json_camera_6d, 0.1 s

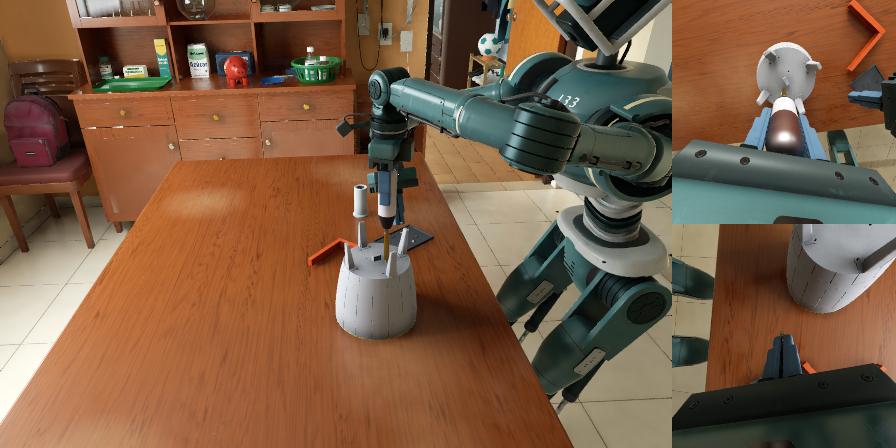R 150 -10 1200, 15 99 6, -94 16 -29, 2. L 102 -58 972, 3 88 48, 35 -46 82, 36. Base. Camera 716, -3 -88 -48
{"right": {"position": [0.150, -0.010, 1.200], "rotation": [0.292, 0.009, -0.956, -0.944, 0.162, -0.287], "gripper": 0.002}, "left": {"position": [0.102, -0.058, 0.972], "rotation": [-0.935, -0.140, 0.326, 0.353, -0.457, 0.816], "gripper": 0.036}, "base": [0.000, 0.000, 0.000]}

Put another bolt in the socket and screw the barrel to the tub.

{"right": {"position": [0.145, -0.012, 1.175], "rotation": [0.116, -0.160, -0.980, -0.989, 0.068, -0.128], "gripper": 0.000}, "left": {"position": [0.102, -0.059, 0.972], "rotation": [-0.935, -0.142, 0.325, 0.353, -0.457, 0.816], "gripper": 0.000}, "base": [0.000, 0.000, 0.000]}
